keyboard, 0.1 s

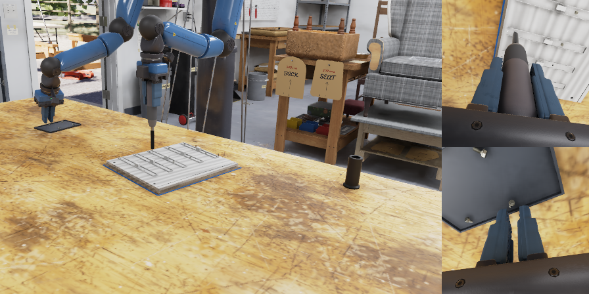R -659 453 1596, -23 94 24, -73 -1 -69, 12. L -202 295 1294, 0 100 0, 75 0 -67, 31. Base. Camera 1244, 2 32 95, 100 -5 0

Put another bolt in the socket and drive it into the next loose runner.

R> f3 q1 L> f2 x31
